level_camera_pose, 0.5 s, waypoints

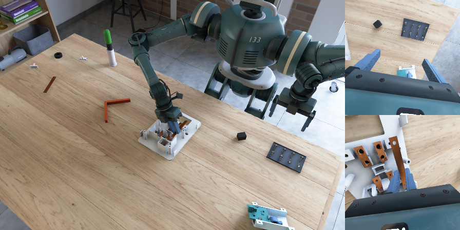R 17 962 765, 35 90 -25, 73 -43 -52, 15. L 419 761 652, 0 100 0, 82 0 -57, 110. Base. Camera 1027, 0 75 66, 100 0 0
R504741441535590475573457448015 L605690413500600500582500443110 B500500500

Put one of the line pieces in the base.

R504744441527594481577467445000
